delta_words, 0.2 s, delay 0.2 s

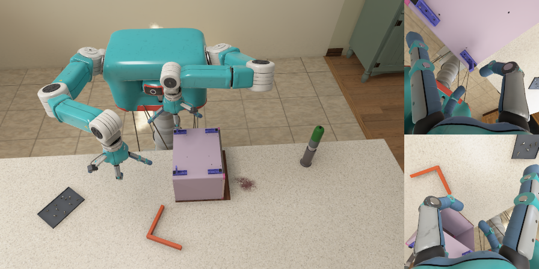R -274 855 585, -1 100 0, -16 0 99, 40, tips 0 -27 111, 96 0 109, 0 27 111, -96 0 109. L -106 857 803, -1 100 1, 16 1 -99, 39, tips 0 27 111, 94 0 111, 0 -26 111, -96 0 109. Base. Camera 1088, -1 76 65, 100 1 0

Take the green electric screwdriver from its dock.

R left 53 away 13 cw 7 close 1t500500501i500500500m500500500r500500500 L left 29 up 1 near 7 cw 7 open 1t500501500i503500498m500500500r500500500 B506499511
